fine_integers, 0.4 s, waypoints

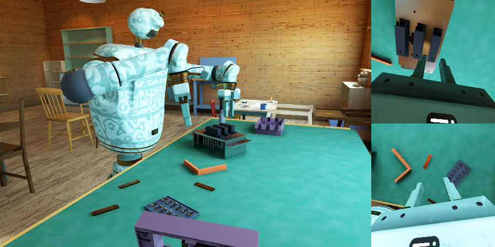R 454 -287 253, 16 8 -98, 43 -90 -1, 49. L 453 202 180, 0 -1 -100, 44 90 -1, 31. Base. Camera 803 -1062 445, -41 88 -23, 91 41 -1
45376,-28737,25323,-30107,-6730,-2667,4947,45267,20168,18007,7090,30576,-130,3133,0,0,0

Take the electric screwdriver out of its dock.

45389,-28733,25326,-30106,-6729,-2680,4948,45265,20158,17976,7007,30614,-97,3133,-298,-544,1
